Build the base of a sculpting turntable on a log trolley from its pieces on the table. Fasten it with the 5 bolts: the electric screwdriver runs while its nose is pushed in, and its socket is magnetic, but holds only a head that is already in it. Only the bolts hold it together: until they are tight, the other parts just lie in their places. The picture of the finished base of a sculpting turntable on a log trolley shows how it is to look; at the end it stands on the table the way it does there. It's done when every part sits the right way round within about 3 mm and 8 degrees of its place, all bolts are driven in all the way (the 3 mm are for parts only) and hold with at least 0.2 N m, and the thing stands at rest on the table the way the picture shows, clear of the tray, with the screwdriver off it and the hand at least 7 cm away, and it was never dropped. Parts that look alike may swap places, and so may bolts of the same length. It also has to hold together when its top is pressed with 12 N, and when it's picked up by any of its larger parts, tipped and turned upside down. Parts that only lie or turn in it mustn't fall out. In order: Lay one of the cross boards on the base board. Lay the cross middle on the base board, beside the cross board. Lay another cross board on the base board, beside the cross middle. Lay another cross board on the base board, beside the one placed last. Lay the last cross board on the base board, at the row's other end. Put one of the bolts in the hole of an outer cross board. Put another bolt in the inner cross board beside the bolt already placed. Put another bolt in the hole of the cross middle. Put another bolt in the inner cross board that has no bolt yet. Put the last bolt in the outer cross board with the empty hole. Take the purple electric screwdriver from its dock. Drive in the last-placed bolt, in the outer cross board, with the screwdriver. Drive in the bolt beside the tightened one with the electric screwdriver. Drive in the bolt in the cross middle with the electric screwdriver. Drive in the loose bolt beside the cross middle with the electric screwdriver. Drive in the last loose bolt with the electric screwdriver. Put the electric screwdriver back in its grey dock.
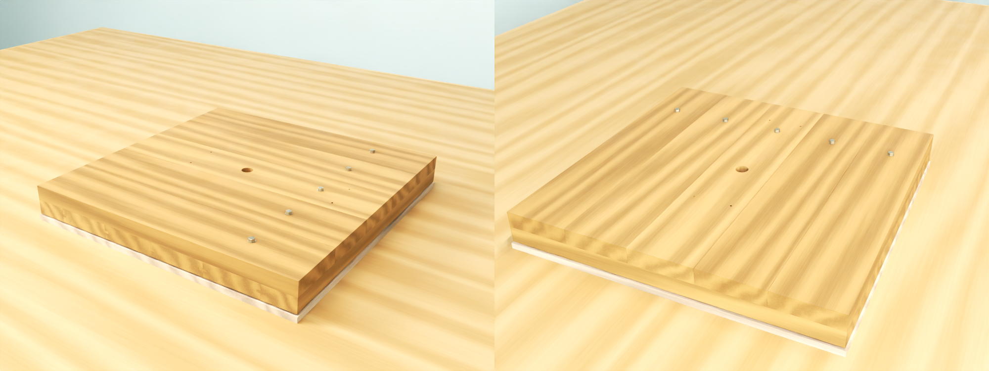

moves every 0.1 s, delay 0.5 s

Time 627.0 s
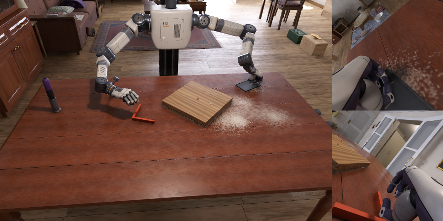C539 R457698507557578475571438467004t518533606i518561608m507544574r490540566l479539560e402669604 L654717587500600500401500487000t518459605i519446607m507455565r490458558l479459553e650652662

Lt500495498l500499499
Ll500500499
hold
L500501500
hold
Le495521505
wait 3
L500500500t501497498i501503498
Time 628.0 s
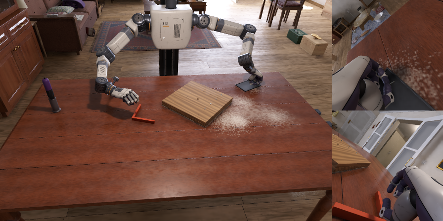C539 R457698507557578475571438467004t518533606i518561608m507544574r490540566l479539560e402669604 L654717587500600500401500487000t518459605i519446607m506455563r490457556l478458551e650652662

L500499500t500498499
L500496500i500502499m500500501l500500501
L500493499t500499499i500501499m500501502r500501501
L500492499r500501502l501501502
L500493499t500499500i500501499m500501503r500501503l501501502
